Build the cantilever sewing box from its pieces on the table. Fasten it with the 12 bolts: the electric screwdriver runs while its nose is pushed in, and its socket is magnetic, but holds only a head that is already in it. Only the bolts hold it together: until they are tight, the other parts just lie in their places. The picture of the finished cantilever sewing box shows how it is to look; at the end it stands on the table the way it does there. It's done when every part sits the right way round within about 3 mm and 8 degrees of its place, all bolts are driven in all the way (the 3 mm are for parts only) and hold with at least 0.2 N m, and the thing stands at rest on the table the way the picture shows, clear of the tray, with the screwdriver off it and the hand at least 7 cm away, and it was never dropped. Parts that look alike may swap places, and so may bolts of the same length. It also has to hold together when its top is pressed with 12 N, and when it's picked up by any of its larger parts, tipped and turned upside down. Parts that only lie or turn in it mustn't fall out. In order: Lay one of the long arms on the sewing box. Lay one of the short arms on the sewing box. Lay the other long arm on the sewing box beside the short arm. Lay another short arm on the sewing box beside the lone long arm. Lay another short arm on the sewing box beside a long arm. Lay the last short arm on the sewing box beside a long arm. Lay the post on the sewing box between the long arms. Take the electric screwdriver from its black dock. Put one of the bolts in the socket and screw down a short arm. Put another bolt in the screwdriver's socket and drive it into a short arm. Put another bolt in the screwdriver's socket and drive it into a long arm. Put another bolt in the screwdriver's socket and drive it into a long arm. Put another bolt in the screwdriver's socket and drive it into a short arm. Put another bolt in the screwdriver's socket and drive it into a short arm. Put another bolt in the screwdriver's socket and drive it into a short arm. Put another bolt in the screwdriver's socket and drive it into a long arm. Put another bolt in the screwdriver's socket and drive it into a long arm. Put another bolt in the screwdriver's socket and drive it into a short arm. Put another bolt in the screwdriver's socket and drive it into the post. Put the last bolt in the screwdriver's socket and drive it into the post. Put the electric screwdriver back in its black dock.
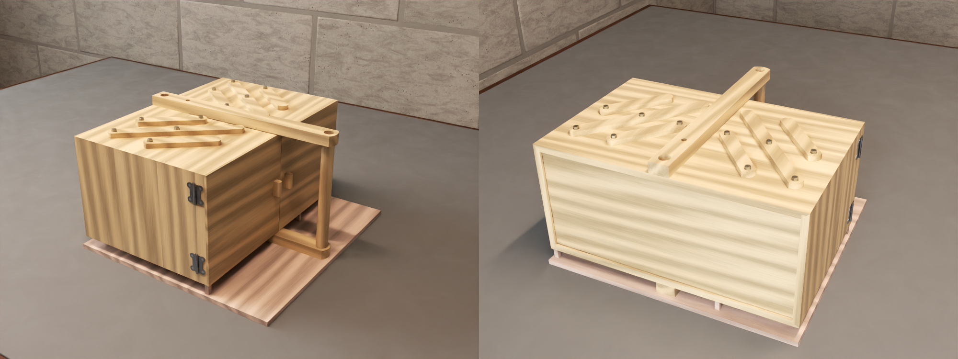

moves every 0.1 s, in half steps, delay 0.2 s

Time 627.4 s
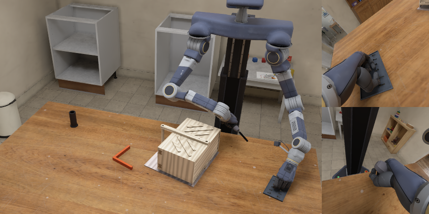C532 R597787652488596524582496557000t535563603i520537568m505536568r491533564l478531561e521738664 L648809558480598504551507586004t517467606i518439608m506457574r490460566l478461560e688746651

L499506503
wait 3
Rm501508491l499508486 Lt499501502
Ri502508491
hold
Rm500508491
Rl500509486 L499504503t499501503
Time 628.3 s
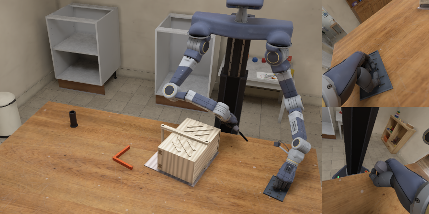C532 R596787653488596524582496557000t535563603i520537568m506536568r491533564l478531561e521738664 L648809557481598504551507586003t518466606i518439608m506457574r490460566l478461560e688746651

Rr498510488 Lt499500502i500502500
Ri501508491 L499504503t500496501i501505500
Lt500496500i501505500
Rr499510488 Li501505500
Ri500508491 Li500505500
Lt499499501i500504500
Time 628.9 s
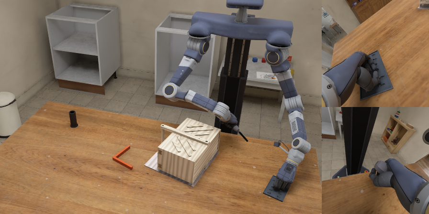C532 R596787652488596524582496557000t535563603i520537568m506536568r490533564l478531561e521738664 L649809557481598504551507586000t518462606i519445608m506457574r490460566l478461560e688746651

Rm499508491l500509486 Lt499499501
Lt499497501
L499502503
Lt500501500i500502499
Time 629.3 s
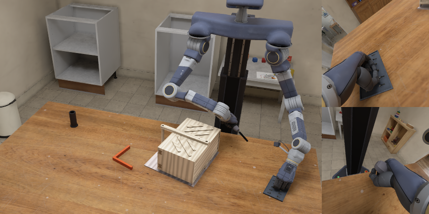C532 R596787652488596524582496557000t535563603i520537569m505536568r490533564l478531561e521738664 L649809557481598504551507586000t518461606i519448608m507457574r490460566l478461560e688746651

Lt500499498i501505497m500500498r500500498l501500498
Rm500508491 Lm500500497r500500497
Ri501507490r500510488 Lt501497499m500500497r500500497l501500497
Lm500500497r500500497
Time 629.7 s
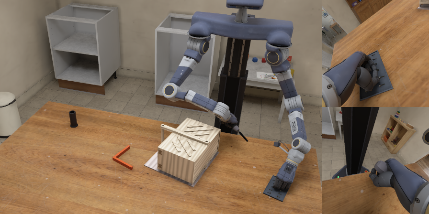C532 R596787652488596524582496557000t535563603i520537569m505536568r490533564l478531561e521738664 L648809557480598504551507586000t517461605i519449608m507457572r490460565l479461558e688746651

Lm500500497r500500497l500500497
Lm500500497r500500497
Lm500500497r500500497l500500498
Rl501509486 Lm500500497l500499498
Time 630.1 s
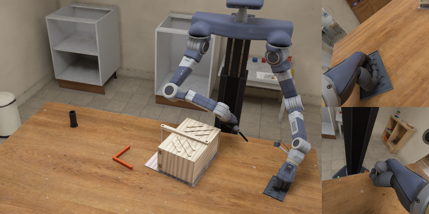C532 R597787652488596524582496557000t535563603i520537568m505536568r491533564l478531561e521738664 L648809557480598504551507586000t518461605i519449608m507457569r490460562l479461556e688746651

Lr500499498
Rr499510488 Lm500499498l500499498
hold
Rm501508491 Lr499499499l500499499
Rl500509486
Lr500499499
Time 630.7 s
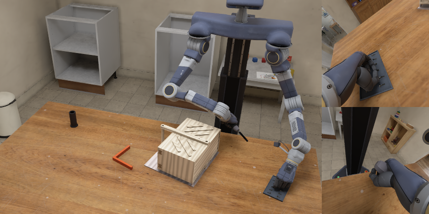C532 R597787652488596524582496557000t535563603i520537568m505536568r491533564l478531561e521738664 L648809557480598504551507586000t518461605i519449608m507456565r490458557l478459552e688746651

hold
hold
Rm500508491
Ri501508491
hold
hold
Rm499508491
hold
Rl499508486
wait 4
Rl500508487
hold
hold
Rl501508486
Rm500508491
hold
hold
hold
L499500503
R499496503m501508492 L499498503
R502490499 L499492505
R503482494 L496484509502502503500
R508476486m500508491 L492476514506508506500
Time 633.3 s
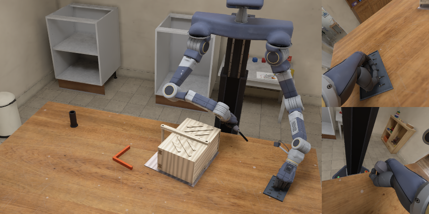C532 R597786652488596524582496557000t535563603i520537569m506536569r491533564l478531561e521738664 L648808558480598504551506586000t518461606i519449608m507456565r490458557l478459552e688746651

R512476477 L490470519509514508500
R518482464 L487470529512522514500
R523490456 L480470537517526518500
R524504454 L477472541522530517500
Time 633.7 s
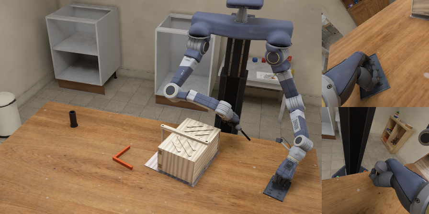C532 R600782647488596524582496558000t535563603i520537569m506536568r491533564l478531561e524736658 L646803562475596513559505580000t518461606i519449608m507456565r490458557l478459552e690745650

R524520454 L476476542523532519500
R522530457 L474476543524532518500
R518536464i501507490m499508491 L473474541523532516500
R517534469497502499500r498510488 L477476536521528513500
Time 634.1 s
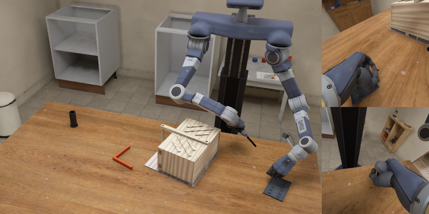C532 R605786636488596525582496558000t535563603i520537568m506536568r491533564l478531561e531733650 L640797572468587536576502565000t518461606i519449608m507456565r490458557l478459552e691742643

R514528473 L481482532518522511500
R514520476497500499500 L486486524513514506500
R511512480r499510488 L489492518508508502500
R508504486m500508491 L493494511503504501500e504494491
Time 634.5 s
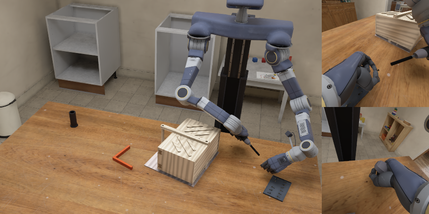C532 R608792630487596525582496557000t535563603i520537568m505536568r490533564l478531561e537732647 L637793578468580552586501551000t518461606i519449608m507456565r490458557l478459552e691739638

R504500491 L495496507501502502500
hold
R498498501 L499498505t500496498
L499496505
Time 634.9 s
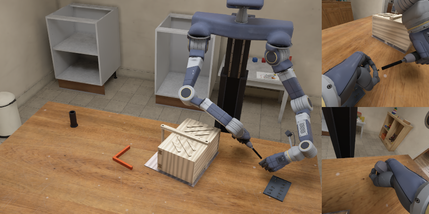C532 R610794627487596524582496557000t535563603i520537568m505536568r490533564l478531561e541731644 L636792580469578555587500549000t518461606i519449608m507456565r490458557l478459552e691738636

Rr500510488
hold
hold
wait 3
Rr499510488
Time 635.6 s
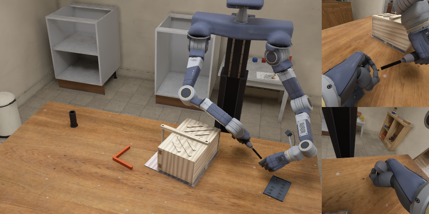C532 R610794627488596524582496557000t535563603i520537568m505536568r491533564l478531561e541731645 L636792581469578555587500549000t518461606i519449608m507456565r490458557l478459552e691739637

Ri501508491m501508491 Li500503499
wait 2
Li501503498
hold
Rm500508490
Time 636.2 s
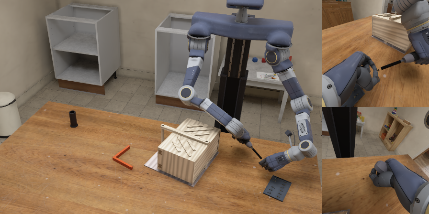C532 R610794627488596524582496557000t535563603i520537568m506536568r491533564l478531561e541731645 L636792581469578555587500549000t518461606i519449608m507456565r490458557l478459552e691739637

hold
hold
Rm499508491
hold
hold
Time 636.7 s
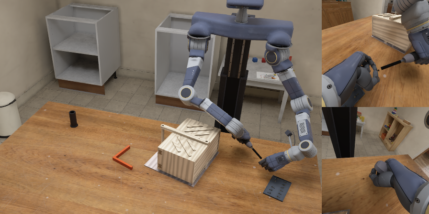C532 R610794627488596524582496557000t535563603i520537568m505536568r491533564l478531561e541731645 L636792581469578555587500549000t518461606i520449608m507456565r490458557l478459552e691739637

hold
hold
hold
hold
hold
Rm500508491
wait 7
L499498503498498504500t501496497
L500496504494496513500
L500494504490494522500
L500494507487490526500t501496498
L500494507487490529500
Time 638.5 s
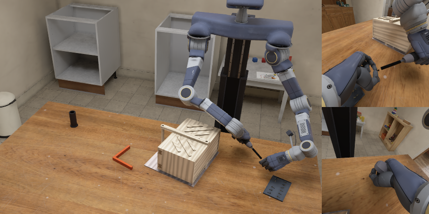C532 R610794627488596524582496557000t535563603i520537568m505536568r491533564l478531561e541731645 L635792581460577550585511551000t518461605i520449608m507456565r490458557l478459552e691741640

L499496505486490531500
L499496505487490529500
Rr498510488 L500496507489492525500
L499496505492496518500
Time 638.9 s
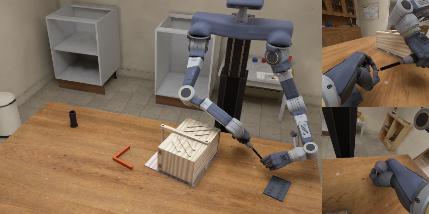C532 R610794627488596524582496557000t535563603i520537568m505536568r491533564l478531561e541731645 L635791581440570539576535555000t518461606i520449608m507456565r490458557l478459552e687745647

L497498506
Ri500507490r499510488 L495498507498500501500
Rm501508491
L496500505500500500500
